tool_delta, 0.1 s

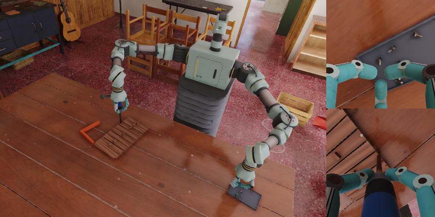R -198 872 1013, 0 100 3, 20 -3 98, 21, tips 0 -19 146, 15 8 146, -18 8 146. L 458 966 598, -1 100 -1, 84 0 -55, 14, tips 0 15 133, 13 -7 132, -13 -7 132. Base. Camera 997, 5 64 77, 100 -8 0

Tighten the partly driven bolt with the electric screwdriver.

R500500501500500500485t498522488i480493489m524478480 L500500500500500500501t500500500i500500500m500500500 B500500500
